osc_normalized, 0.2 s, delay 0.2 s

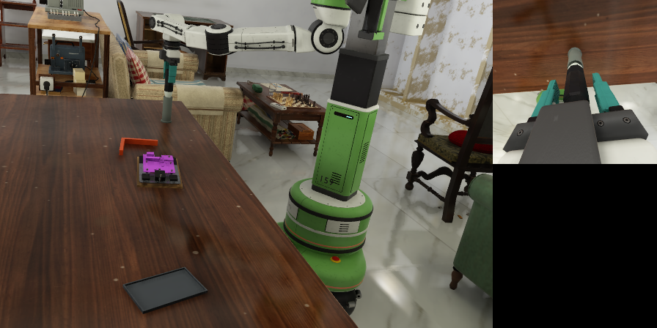R 424 -626 193, 0 0 -100, -50 -86 0, 60. Base. Camera 1931 742 629, -79 -49 -36, -56 82 13

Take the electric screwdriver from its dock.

[0.000, -0.001, -0.048, 0.000, 0.000, 0.000, -0.29, 0.000, 0.000, 0.000]
